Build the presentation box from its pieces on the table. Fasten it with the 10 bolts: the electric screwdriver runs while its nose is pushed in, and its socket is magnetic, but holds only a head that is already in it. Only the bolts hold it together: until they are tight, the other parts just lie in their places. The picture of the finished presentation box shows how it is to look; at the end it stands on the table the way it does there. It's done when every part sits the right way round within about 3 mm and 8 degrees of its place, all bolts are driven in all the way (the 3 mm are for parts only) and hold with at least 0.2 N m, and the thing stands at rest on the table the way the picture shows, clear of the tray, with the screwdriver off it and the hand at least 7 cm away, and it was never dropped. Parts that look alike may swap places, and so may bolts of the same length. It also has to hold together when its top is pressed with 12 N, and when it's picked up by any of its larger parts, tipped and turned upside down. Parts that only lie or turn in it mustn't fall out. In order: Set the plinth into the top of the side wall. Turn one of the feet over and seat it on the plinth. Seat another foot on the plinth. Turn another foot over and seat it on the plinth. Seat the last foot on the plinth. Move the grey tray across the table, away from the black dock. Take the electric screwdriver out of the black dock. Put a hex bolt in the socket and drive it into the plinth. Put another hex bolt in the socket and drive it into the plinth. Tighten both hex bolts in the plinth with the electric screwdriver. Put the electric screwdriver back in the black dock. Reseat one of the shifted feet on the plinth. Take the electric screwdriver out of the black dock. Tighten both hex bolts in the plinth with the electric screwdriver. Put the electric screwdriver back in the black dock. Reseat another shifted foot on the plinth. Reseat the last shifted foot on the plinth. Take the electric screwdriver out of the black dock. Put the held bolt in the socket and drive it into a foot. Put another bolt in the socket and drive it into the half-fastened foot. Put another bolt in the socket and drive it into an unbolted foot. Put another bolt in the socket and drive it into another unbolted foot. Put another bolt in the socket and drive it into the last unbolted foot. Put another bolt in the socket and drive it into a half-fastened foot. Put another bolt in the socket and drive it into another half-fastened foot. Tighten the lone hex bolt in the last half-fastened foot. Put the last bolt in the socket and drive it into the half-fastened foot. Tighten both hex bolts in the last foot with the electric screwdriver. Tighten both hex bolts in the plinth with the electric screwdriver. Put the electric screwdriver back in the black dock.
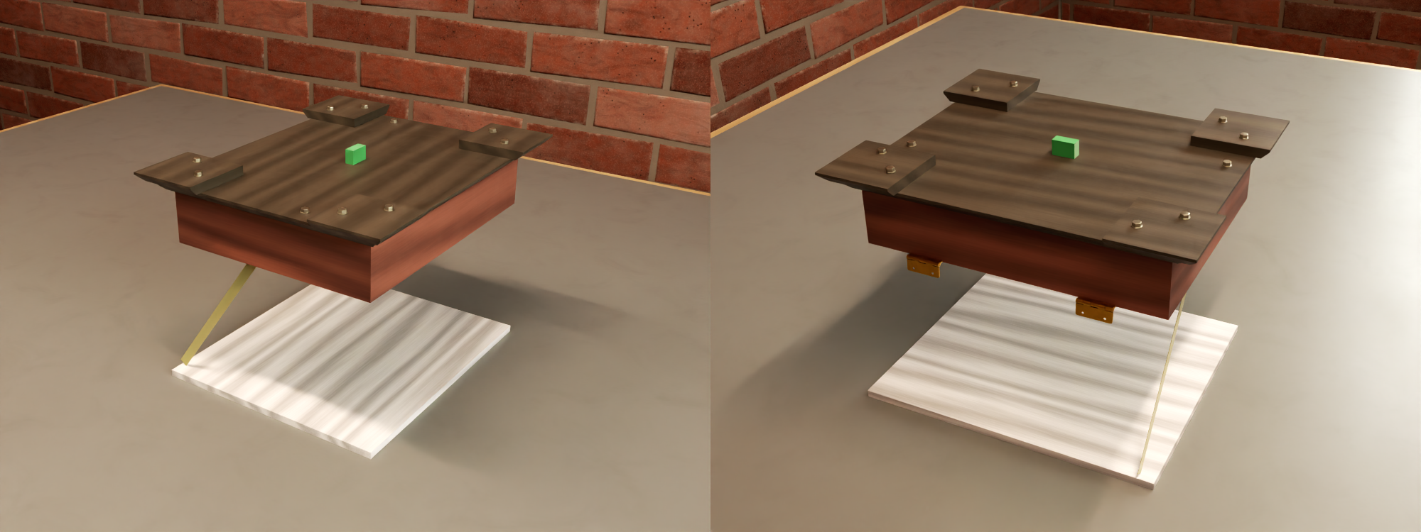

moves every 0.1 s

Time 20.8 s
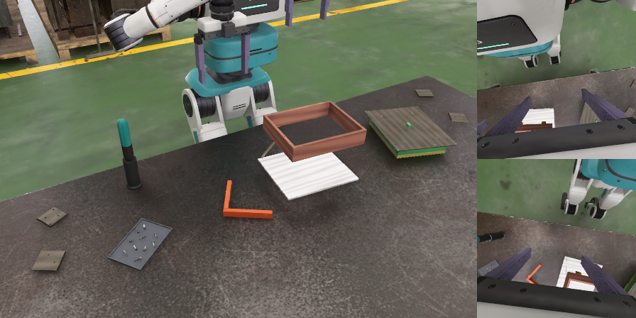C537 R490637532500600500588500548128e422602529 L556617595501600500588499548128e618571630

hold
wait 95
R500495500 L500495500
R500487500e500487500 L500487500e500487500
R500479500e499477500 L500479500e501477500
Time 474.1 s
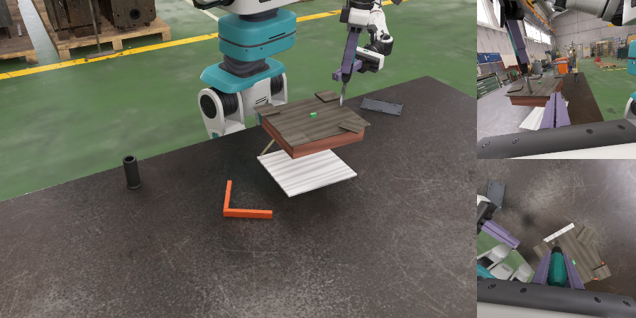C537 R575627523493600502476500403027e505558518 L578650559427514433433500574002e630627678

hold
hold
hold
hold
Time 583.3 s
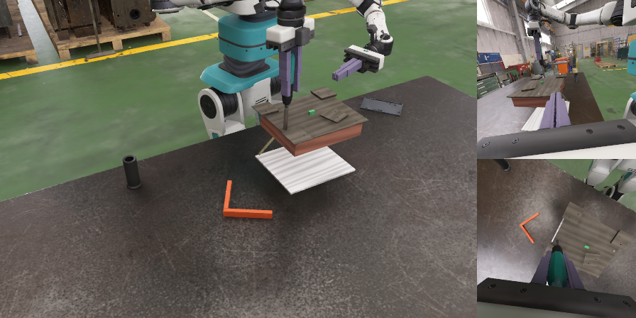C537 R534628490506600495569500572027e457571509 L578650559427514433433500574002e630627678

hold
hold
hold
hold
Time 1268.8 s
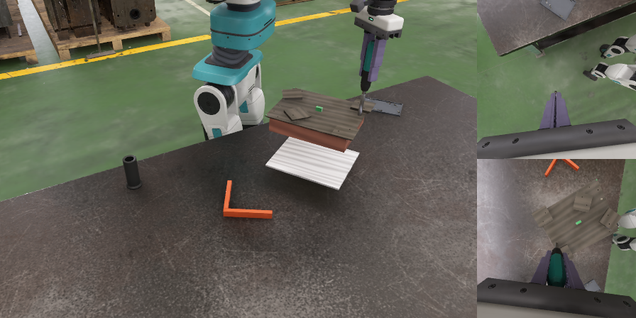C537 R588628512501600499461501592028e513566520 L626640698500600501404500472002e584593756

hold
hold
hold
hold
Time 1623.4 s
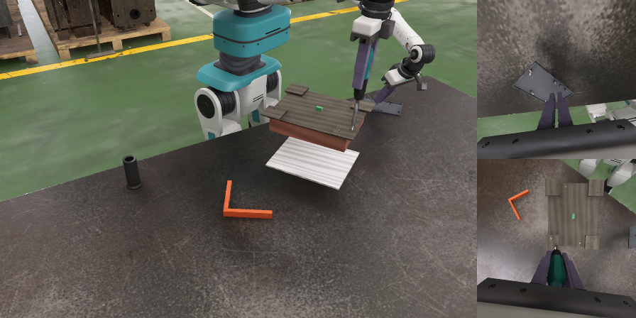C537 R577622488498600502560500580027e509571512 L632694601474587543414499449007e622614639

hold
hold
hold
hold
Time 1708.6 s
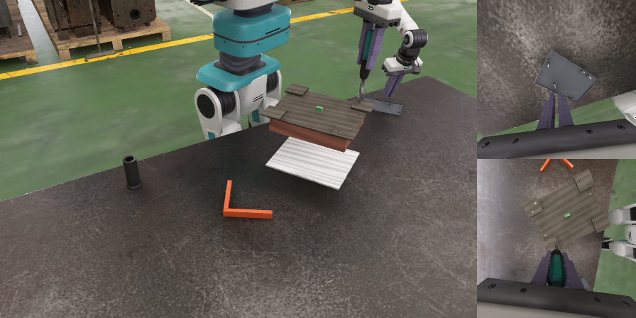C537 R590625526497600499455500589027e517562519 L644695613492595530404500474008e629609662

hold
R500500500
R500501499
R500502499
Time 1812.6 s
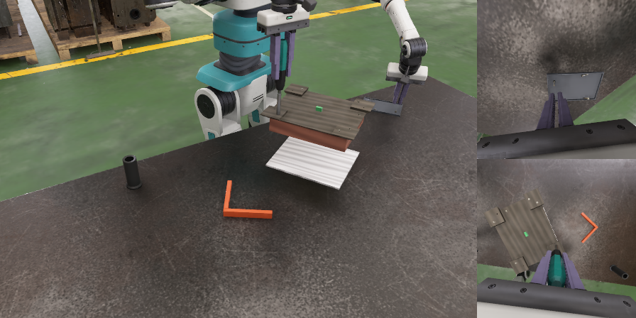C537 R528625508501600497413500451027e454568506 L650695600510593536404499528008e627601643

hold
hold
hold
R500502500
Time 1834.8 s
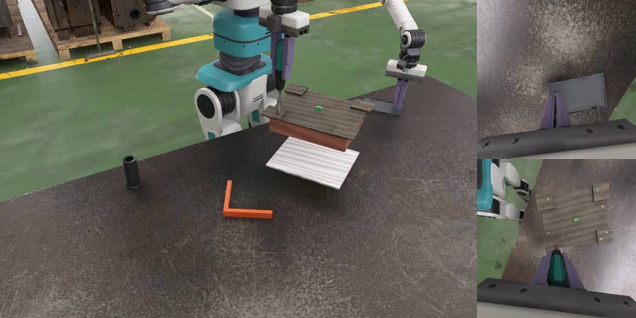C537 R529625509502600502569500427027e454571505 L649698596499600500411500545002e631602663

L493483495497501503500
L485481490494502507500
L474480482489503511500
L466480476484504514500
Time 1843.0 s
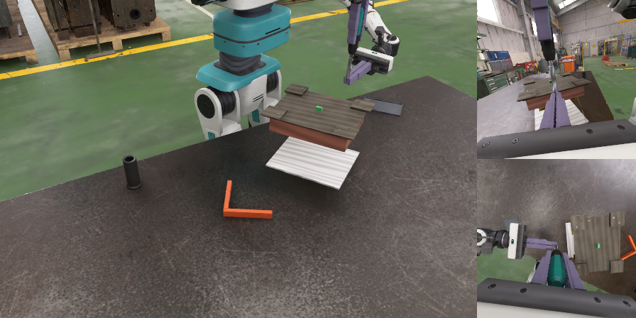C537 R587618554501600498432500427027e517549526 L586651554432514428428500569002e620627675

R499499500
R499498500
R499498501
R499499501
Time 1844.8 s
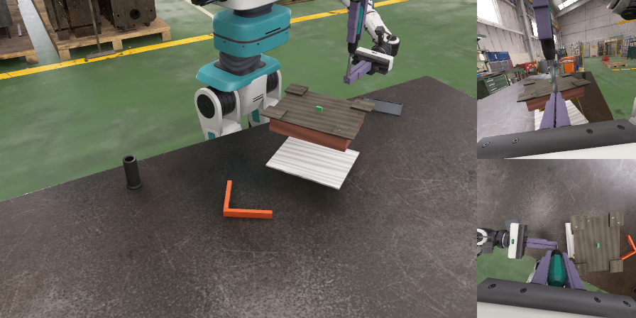C537 R587617554502600498432500427027e517549526 L586650554431514428428500569002e620627675

hold
R500498500
R500497500 L501500501
R500495500 L502500503
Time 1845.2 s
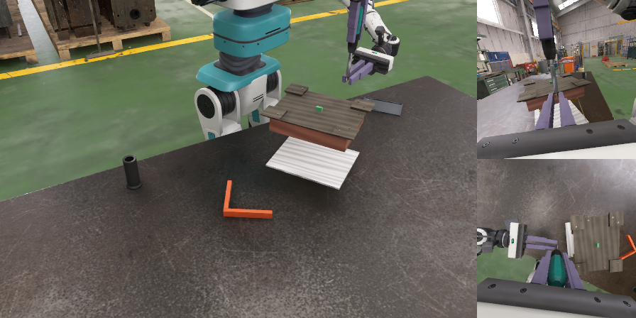C537 R586617554502600498432500427027e517549526 L586650554431514428428500569013e620627675

R500492500 L506502507500501497500
R500489499500498500500 L510505511500501493496
R496490497500492500500 L515511518501502486500
R491493494500484500500 L519517525502504480500e509478516
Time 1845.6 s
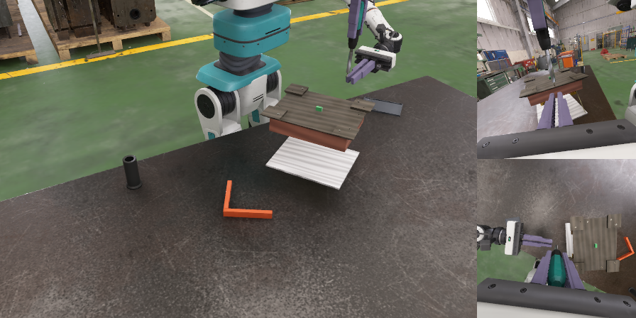C537 R586614554502600498436500423027e516548526 L591653560432522430429508570007e621624679

R484497490500473501500 L524523530503506474500
R478501486500463502500 L527527534504508471500
R475502484500457502500 L528528534505510470500
R474501483500454501500 L527528533505512470500
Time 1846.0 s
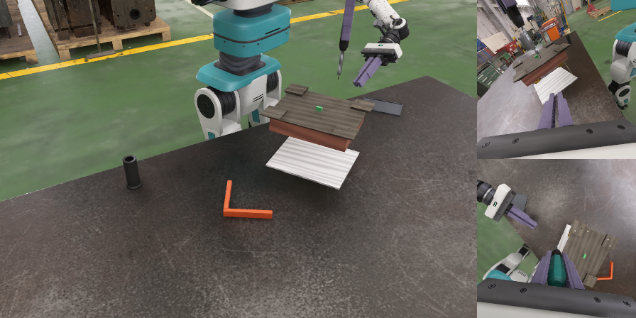C537 R577613548501600499483499401027e508551519 L602664574441553439446531579007e625613686

R473501483500452501500e475509482 L528526534506514471500
R474501484500452502500 L530525535507515472500
R475501484500452502500 L530526535508516473500
R475502484500452502500 L528527535510517474500
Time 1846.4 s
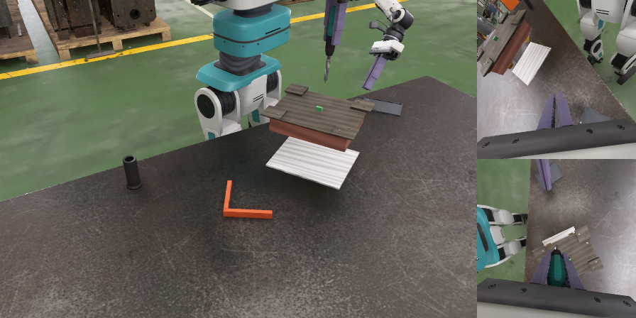C537 R566614540500600499554499416027e497556511 L615676589458580457481539590007e626607690

R473501483500453501500 L527526535511519475500
R472501483501453501500e473511489 L526525536512520476500
R472501483501452502500 L526524536513520478500
R473500484500452502500 L528523535513520480500e503495495
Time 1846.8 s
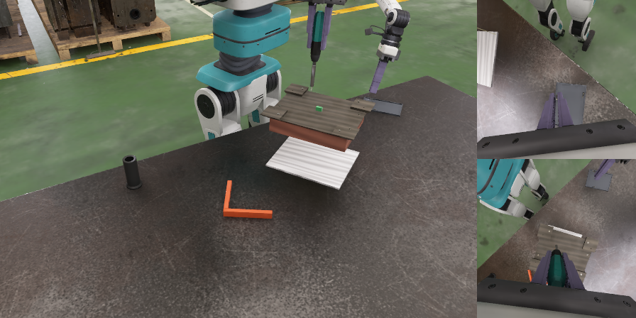C537 R554615533500600500596500473027e485562506 L627687605482597482521522595007e627605689

R474501484500452501500 L525521530512518484500
R473502484501452501500 L520518524511514488500
R473502483501452501500e473511496 L512514515508509492500
R474501482501453501500 L506509507504504496500
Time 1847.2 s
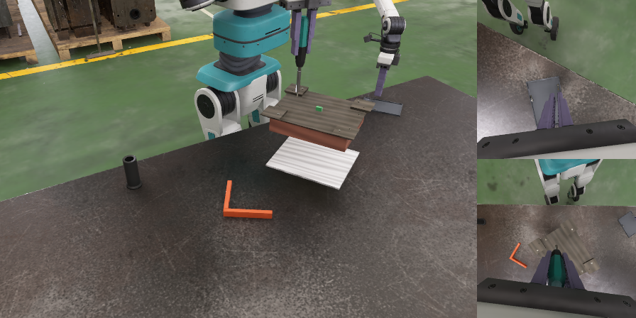C537 R542616526499600500589501545027e473568503 L636695615498600499544501590007e628605687

R474501482501453501500 L502505503502502498500
R475503482501454501500
R478504485501460501500e478507501
R483505489500468501500
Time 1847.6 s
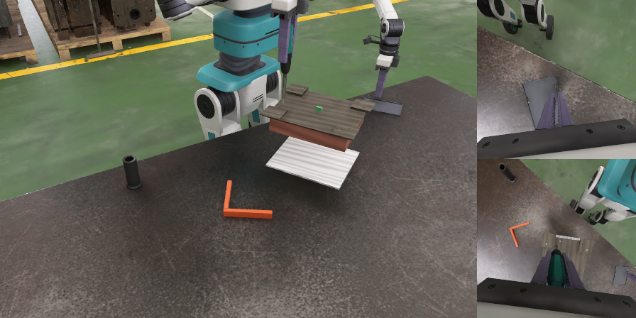C537 R531618518498600501542500591027e462573503 L637696616500600501546499589007e628605686

R489504493500479500500
R494503496500490500500
R498501499500496500500
R500500500
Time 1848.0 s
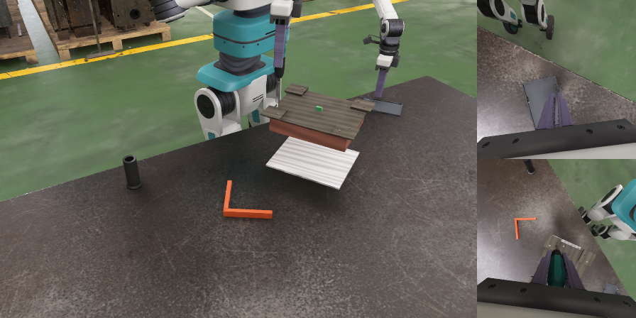C537 R528619516498600501522500597027e458574503 L637696616500600501546499589007e628605686

hold
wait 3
R500500501
R500501501
R500503500
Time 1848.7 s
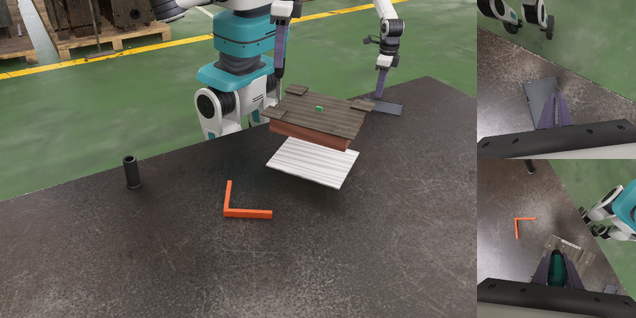C537 R528620516498600501522500597027e459574503 L637696616500600501546499589007e628605686

R500503500
R500502500
R500502500
hold
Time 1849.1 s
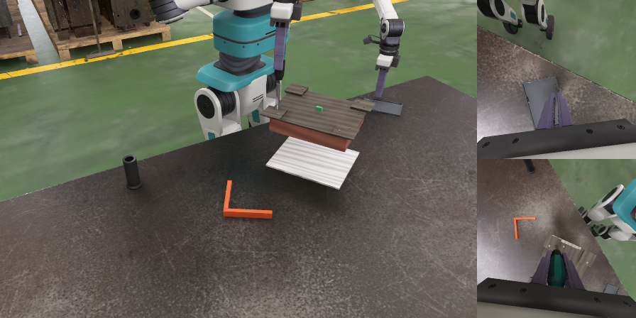C537 R528621516498600501522500597027e458575503 L637696616500600501546499589007e628605686

hold
hold
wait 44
R500499500
R500498499
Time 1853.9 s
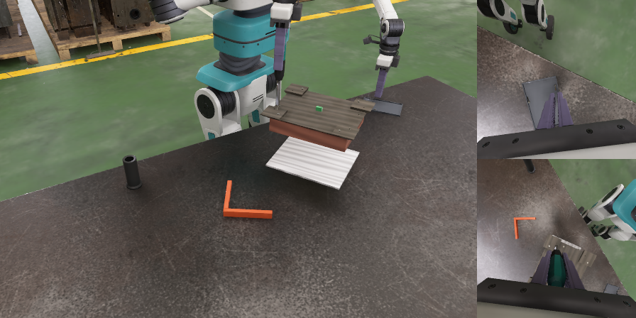C537 R528621516498600501522500597027e458575503 L637696616500600501546499589007e628605686

R498497500
R497497501
R496498501
R496498501
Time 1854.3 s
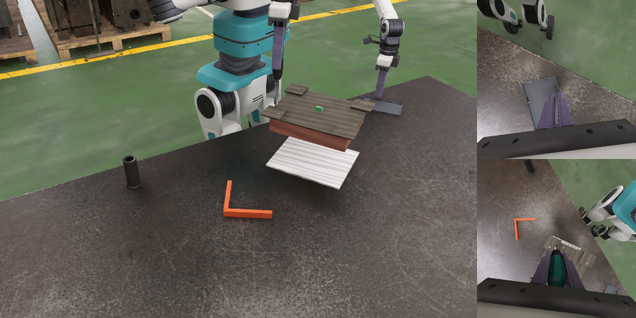C537 R526621516498600501522500597027e457575503 L637696616500600501546499589007e628605686

R497498501
R498499501
R499500501
hold
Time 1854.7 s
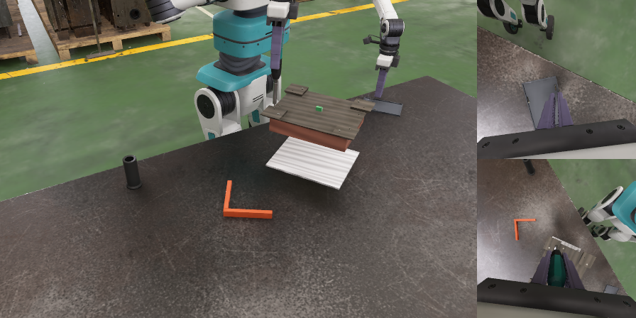C537 R526621517498600501522500597027e456575504 L637696616500600501546499589007e628605686

R500501500
R500502500
R500502500
R500501500
hold
R500502500
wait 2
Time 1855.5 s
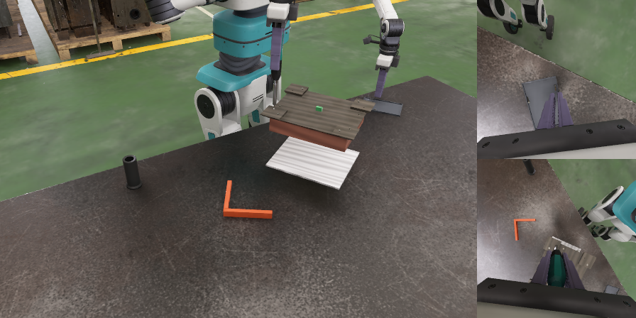C537 R526622517498600501522500597027e456575504 L637696616500600501546499589007e628605686

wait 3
R501500500
R502499501
R501499502
R497499502
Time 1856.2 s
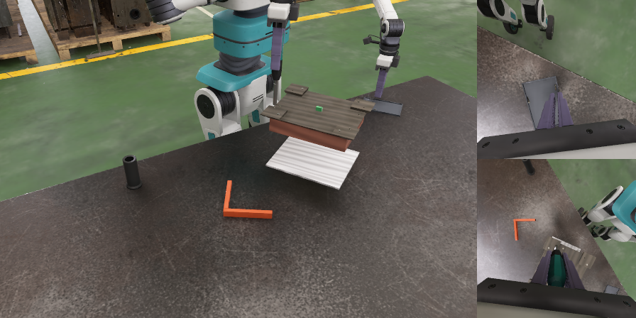C537 R526622517497600500522500597027e457575503 L637696616500600501546499589007e628605686

R497499500
R500499497
R503499498
R504500502
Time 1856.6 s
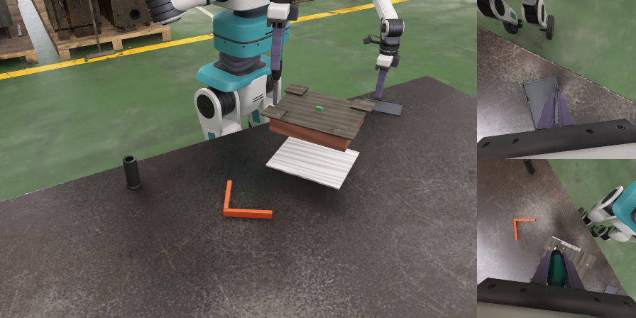C537 R526621517498600501522500597027e456575503 L637696616500600501546499589007e628605686

R501500503
R496500500
R497500497
R502500497
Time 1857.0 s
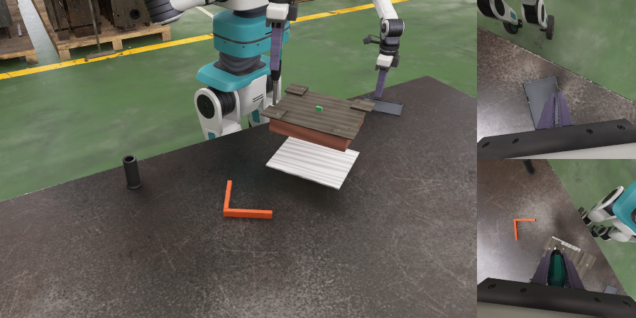C537 R526622516498600501522500597027e456576504 L637696616500600501546499589007e628605686

R503500500500500501500
R501499503
R499499503
R499500500
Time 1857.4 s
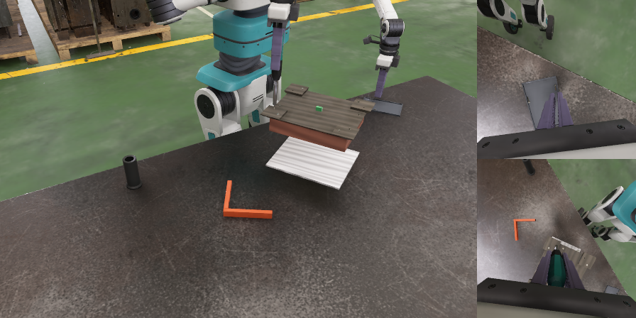C537 R526622517497600500522500598027e457576503 L637696616500600501546499589007e628605686

hold
R500500499
hold
hold
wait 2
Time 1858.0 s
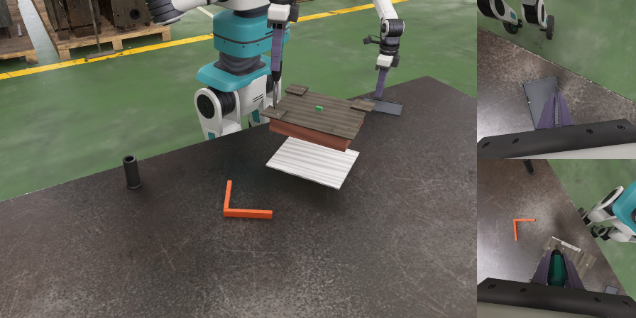C537 R526622517497600501522500598027e457576503 L637696616500600501546499589007e628605686

L499500502
R500500500 L497502507
R500502500 L494504512500501500493
R500505500 L491506516499503500500
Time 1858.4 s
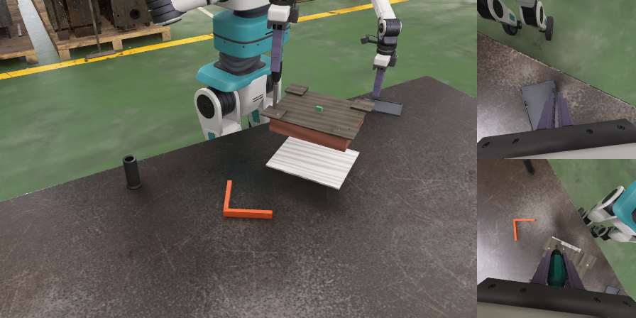C537 R526623517497600501522500597027e457576503 L635697620500600501547499588007e627605689

R500506500 L492507515
R500504500499499500500 L496507508500501500500
R500504500500498500500 L499507503
R500504500500497500500 L500506500
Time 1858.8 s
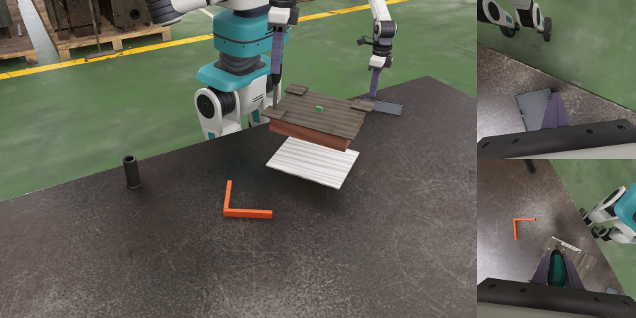C537 R526624517497600501520500598027e456577503 L633700623500600500548499588000e626605692

R499503500500496500500 L499503499
R500503500500496500500 L499501498
R500503499500496500500 L498500497
R500503499500496500500 L498500495
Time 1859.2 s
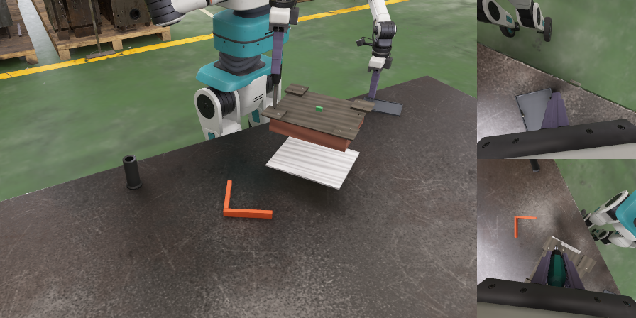C537 R526624517497600500514500599027e457577503 L633701622500600501548499588000e626605691

R500503500500497500500 L498500495
R500504500500497500500 L498500495
R500504500500496500500 L498500495
R500503500500496500500 L498499496
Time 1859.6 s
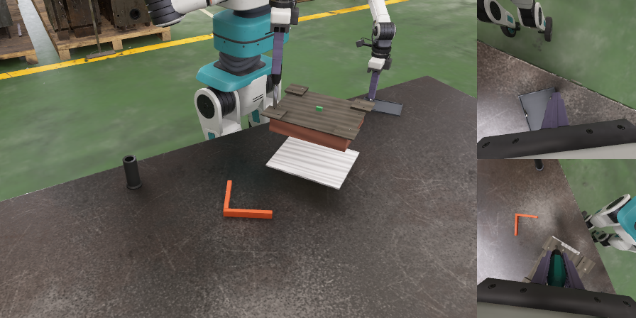C537 R526624517497600500509500600027e457577503 L632701620500600500548499588000e626606690

R499503500500496500500 L498498496
R499503500500497500500 L499497497
R499503500500497500500 L499494498
L500490499499499498500
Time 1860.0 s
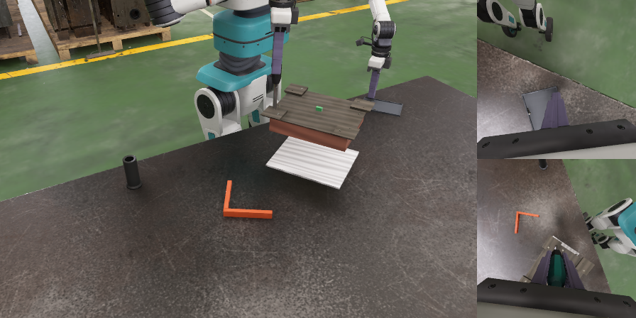C537 R526624517498600500504500600027e456577503 L631699619501600500548499588000e627606689

R500503500500499500500 L502490498498498495514
L504492497497496489509
L506495496495494485500
L506497494493493482500
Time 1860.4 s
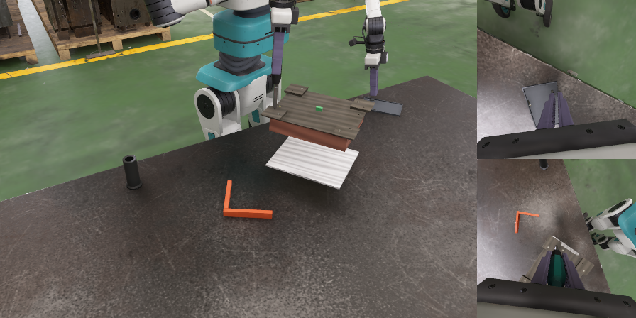C537 R526625517497600500504500600027e456577503 L633695618519598495541497591008e626605692

L506498493492492481500
L506497493492492482500
L506497494492494485500
L504498496494496489500
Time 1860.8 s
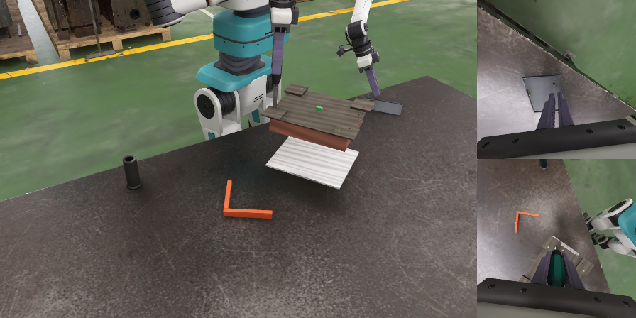C537 R526625517497600500504500600027e456577503 L635694615544589487531499595008e625609692

L503499498497498493500
L502500499499499497500
hold
hold
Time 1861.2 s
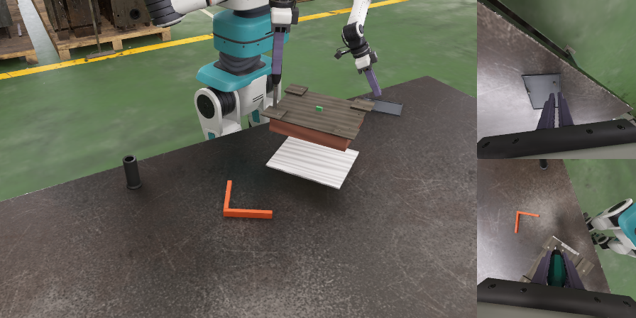C537 R526625517497600500504500600027e456577503 L636694615548587486529499596008e624610692

hold
L500500499
R499501500
hold
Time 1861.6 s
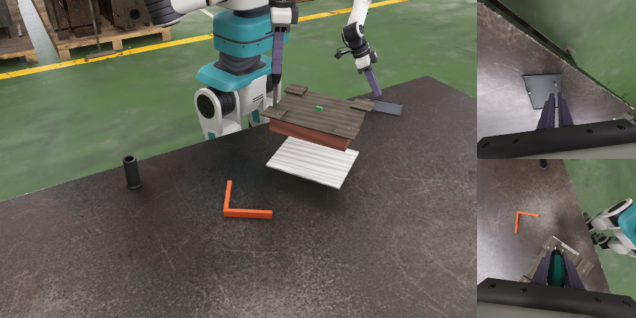C537 R526624517498600500504500600027e456577503 L636694615548587486529499596008e624610692

R500501499 L500500500
R500501499e499497500
hold
hold
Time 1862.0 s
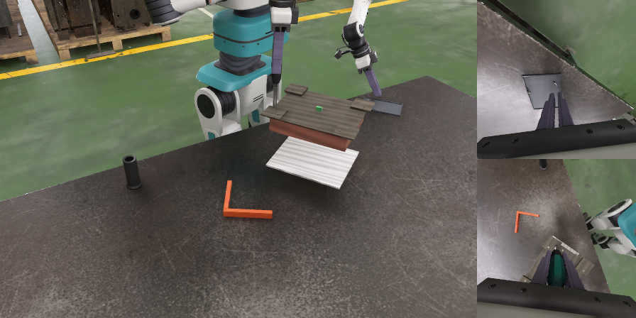C537 R526624517498600500504500600027e456576503 L636694615548587486529499596008e624610692

hold
hold
R500501500
R499500500
